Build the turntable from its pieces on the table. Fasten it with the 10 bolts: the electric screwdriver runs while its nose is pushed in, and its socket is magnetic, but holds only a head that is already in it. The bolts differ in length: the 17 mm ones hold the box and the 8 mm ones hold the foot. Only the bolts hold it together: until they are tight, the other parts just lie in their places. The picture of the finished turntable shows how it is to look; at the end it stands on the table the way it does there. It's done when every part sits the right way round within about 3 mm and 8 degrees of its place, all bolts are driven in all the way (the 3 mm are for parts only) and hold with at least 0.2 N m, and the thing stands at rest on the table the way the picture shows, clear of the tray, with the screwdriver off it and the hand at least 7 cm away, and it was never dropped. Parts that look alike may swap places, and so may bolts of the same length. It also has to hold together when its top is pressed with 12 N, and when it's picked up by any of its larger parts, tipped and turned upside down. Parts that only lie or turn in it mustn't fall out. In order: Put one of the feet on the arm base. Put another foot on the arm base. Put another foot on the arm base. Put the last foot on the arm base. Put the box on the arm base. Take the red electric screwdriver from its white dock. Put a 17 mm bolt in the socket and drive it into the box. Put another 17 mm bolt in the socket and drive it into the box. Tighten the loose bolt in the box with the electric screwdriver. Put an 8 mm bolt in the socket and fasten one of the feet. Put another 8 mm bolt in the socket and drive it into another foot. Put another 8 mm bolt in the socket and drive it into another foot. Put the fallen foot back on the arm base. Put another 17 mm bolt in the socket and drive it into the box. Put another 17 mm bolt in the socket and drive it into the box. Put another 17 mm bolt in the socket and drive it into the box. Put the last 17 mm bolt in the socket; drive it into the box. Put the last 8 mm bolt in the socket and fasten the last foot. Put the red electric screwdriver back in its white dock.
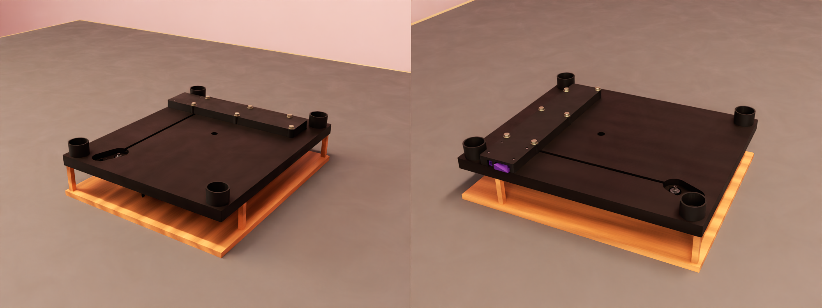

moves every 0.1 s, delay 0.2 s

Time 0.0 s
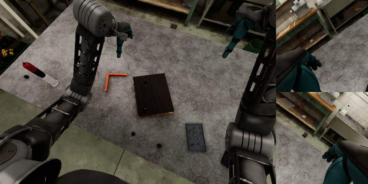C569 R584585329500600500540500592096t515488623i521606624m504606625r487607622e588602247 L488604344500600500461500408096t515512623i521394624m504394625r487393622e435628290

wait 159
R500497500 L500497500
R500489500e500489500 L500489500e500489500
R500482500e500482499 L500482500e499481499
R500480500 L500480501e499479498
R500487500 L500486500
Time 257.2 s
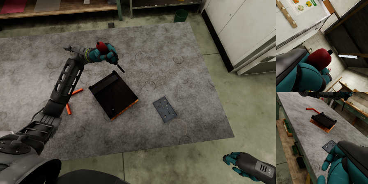C569 R594640223490599490427500569006t518532606i518562608m506544574r490540566e588611133 L476592317556481419424529441000t535439604i520465571m505465570r491469564e396634263

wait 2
Lr499490491
hold
R499500500
R496503505500499500500
R491507512501498500500
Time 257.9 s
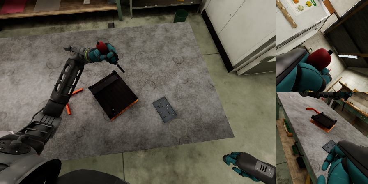C569 R594640223490599490427500569006t518532606i518562608m506544574r490540566e588611133 L476592317556481419424529441000t535439604i520465571m505466570r491469564e396634263

R484512521501497500500
R477516529502496500500
R474518533502495499500 Li502489487
R473518534502495499500
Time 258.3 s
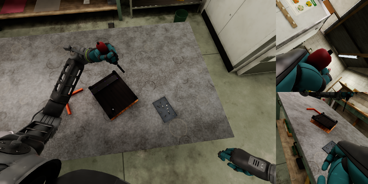C569 R590643228490599490425499567006t518532606i518562608m506544574r490540566e591611135 L476592317556481419424529441000t535439604i520465571m505466570r491469564e396634263

R472517534502495500500 Lm501492487
R471517534503495500500
R470517535503495500500
R470515536503495500500e501522537
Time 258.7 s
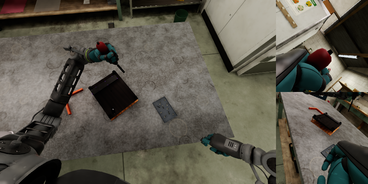C569 R579651242492599491420499561006t518532606i518562608m506544574r490540566e600611146 L476592317555481419424529441000t535439604i520464571m505466570r491469564e396634263

R471510536502495500500
R471505537502495500500
R472503537503495500500
R472503537503495500500 Li502489486
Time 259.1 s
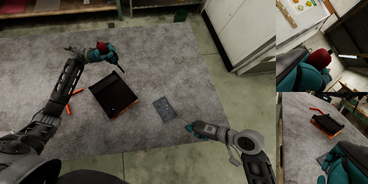C569 R566657257493600494416498554006t518532606i518562608m506544574r490540566e601619162 L476592317555481419424529441000t535439604i520464571m506466570r491469564e396634263

R473508534502495500500
R475517531502495501500
R477527527502495501500
R480534524502496500500
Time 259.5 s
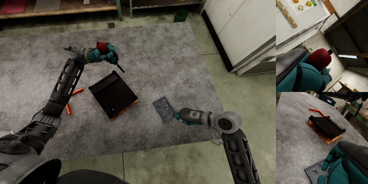C569 R554659273494600496412497547006t518532606i518562608m506544574r490540566e597628180 L476592317555481419424529441000t535439604i520465571m506466570r491469564e396634263

R485533520502497500500
R489527516502498500500
R493517510
R497507504
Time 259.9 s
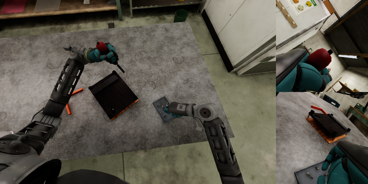C569 R546672283493600498409495541006t518532606i518562608m506544574r490540566e590633191 L476592317555481419424529441000t535439604i520464571m506466570r491469564e396634263

hold
Li501489486
R500500500
Lm500492487r500490490
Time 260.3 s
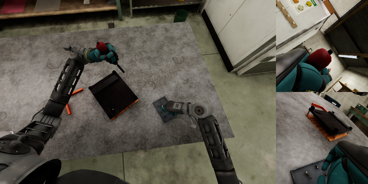C569 R544677286493600499409494541006t518532606i518562608m506544574r490540566e588634193 L476592317556481419424529441000t535439604i520464571m506466570r491469564e396634263

hold
hold
hold
Li502489486
Lr499490491
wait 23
Lm500491487
hold
hold
hold
hold
hold
R500501499e497502499
R499505495
R497510492
R495515489
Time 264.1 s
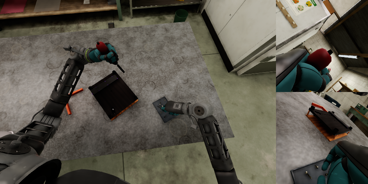C569 R544677286493600499409495541006t518532606i518562608m506544574r490540566e587635192 L476592317556481419424529441000t535439604i520464571m505465570r491469564e396634263

R495516490 Li502490485
R496513494
R499509498 Lm501491487
R500506501
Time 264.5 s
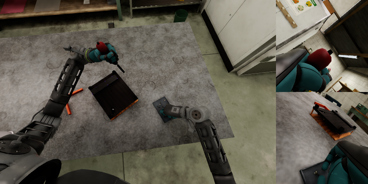C569 R542682282493600499409494541006t518532606i518562608m506544574r490540566e586636188 L476592317556481419424529441000t535439604i520465571m505465570r491469564e396634263

R500504501
hold
hold
hold
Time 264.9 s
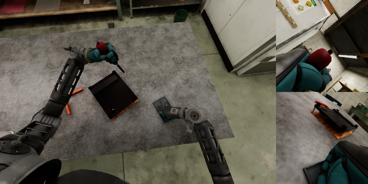C569 R542685282493600499409494541005t518533606i518562608m506544574r490540566e585636188 L476592317556481419424529441000t535439604i520465571m506465570r491469564e396634263

hold
Rt500499501 Li501489486
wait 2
Rt500501501 Lr499490491
R500503499t500502500i500497499r500500499
R500505499t500504499i500496498m500500497r500500497 Lm500491487
R499505499t501505498i501494497 L499499500i502489486
R498505499t500503500i500497499m500500497r500500497
R498505499t501503500i501497499m500500497r500500497
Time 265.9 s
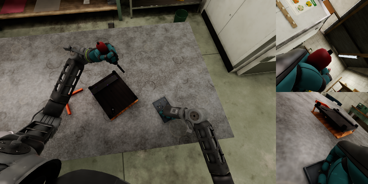C569 R542685282494600499409495541000t517536604i518559606m506544572r490540564e585636188 L476592317556481419424529441000t535439604i519465571m506465570r491468564e396634263

R499505498i500498500m500500497r500500497
Rt500502500i500498500m500500497r500500497
Ri500498501m500500497r500501497
R500504498t500502501m500500497r500501497
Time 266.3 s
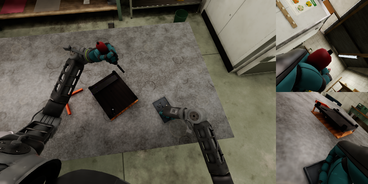C569 R542686282493600499409494541000t518540603i519555605m507544568r490540561e585636188 L475591317556481419424529441000t535439604i520465571m505465570r491468564e396634263

R500503498i500498500m500500497
R500503498i500497500r500501498
R499502499t500503500m500501498
Rr500501499
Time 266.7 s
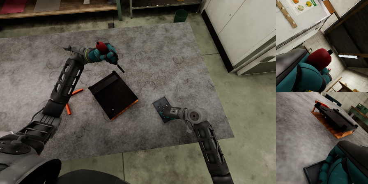C569 R542685282493600499409494541000t518541604i519555605m507544564r490541557e585636188 L475592317556481419424529441000t535439604i520465571m505465570r491468564e396634263

Ri501496499r500501499
R499502499t501504499
R500501499
hold
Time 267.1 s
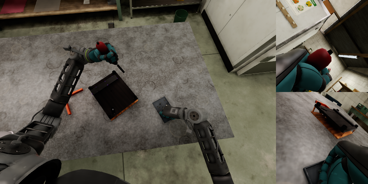C569 R542685282493600499409494541000t518541604i519554606m507545563r490543556e585636188 L475591317556481419424529441000t535439604i520465571m505465570r491468564e396634263

hold
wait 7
R500501499
R500500499
R500498500
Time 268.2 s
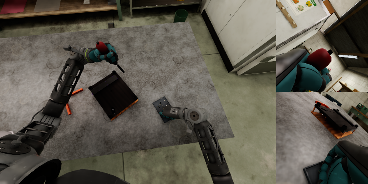C569 R542685282493600499409494541000t518541605i520554607m507545563r490543555e585636188 L475591317556481419424529441000t535439604i520465571m505465570r491468564e396634263

R500497500i500495497 Lr499490490
R500495500
R500493500t501505498
R499491501
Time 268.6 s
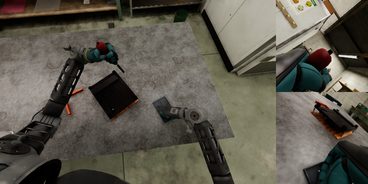C569 R542684281493600499409495541000t518541605i519554607m507545563r490543555e586636188 L475591317556481419424529441000t535439604i520465571m505465570r491469564e396634263

R499493501
Rt500504498
R500499500
Lr499490491
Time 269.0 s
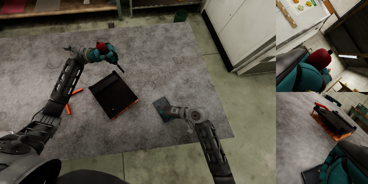C569 R541681281493600499409495541000t518541605i519554607m507545563r490543555e586636188 L475591317556481419424529441000t535439604i520465571m505466570r491469564e396634263

hold
Lm500491488
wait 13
Li502489487m501491487
hold
hold
hold
hold
hold
hold
Li502489486
hold
hold
R500493501
R500482501
